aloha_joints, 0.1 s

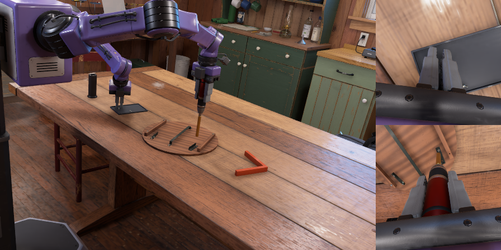R joints 124 53 43 90 -44 -87 -138, 544 -350 212, 1 0 -100, 15 -99 0, 31. L joints 85 26 64 96 -86 -91 -15, 488 133 23, 17 29 -94, 86 -52 0, 9. Torso joints 762. Base. Camera -372 -1288 639, 62 68 -38, 76 -63 12
[1.480, 0.447, 1.110, 1.672, -1.510, -1.581, -0.267, 0.09, 2.173, 0.921, 0.754, 1.573, -0.767, -1.514, -2.403, 0.33, 0.762, 0.000, 0.000, 0.000]

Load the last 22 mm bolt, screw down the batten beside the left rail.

[1.477, 0.512, 1.161, 1.698, -1.470, -1.527, -0.357, 0.10, 2.182, 0.921, 0.755, 1.575, -0.761, -1.524, -2.399, 0.00, 0.759, 0.000, 0.000, 0.000]
